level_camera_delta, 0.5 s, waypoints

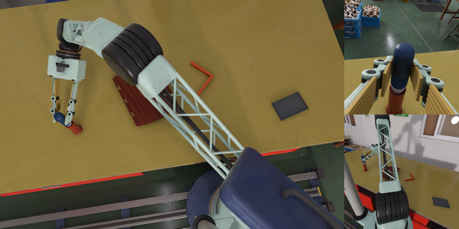R -450 1050 317, -17 47 -87, -98 0 19, 35. Base. Camera 1235, -1 95 30, 100 1 0

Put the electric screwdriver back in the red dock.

R500500500500500500527 B500500500
